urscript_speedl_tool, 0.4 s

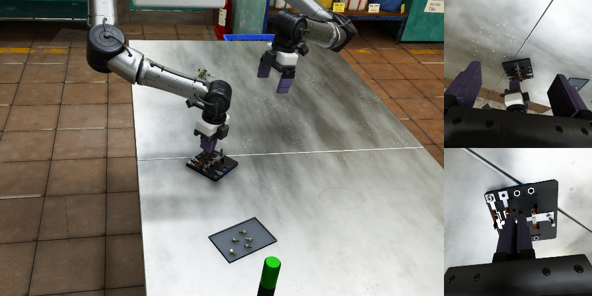R 28 795 1120, -9 99 6, 60 1 80, 3. L 209 632 1246, -13 99 -7, 48 0 -88, 94. Base. Camera 867, 5 58 81, 100 -9 0

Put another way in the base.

speedl(in_tool([0.031, 0.004, 0.029, -0.01, 0.00, 0.01]), a=5) # right
rq_move(255) # right
speedl(in_tool([0.000, 0.000, 0.000, 0.00, 0.00, 0.00]), a=5) # left
rq_move(0) # left
set_base([0.001, 0.000, 0.000])
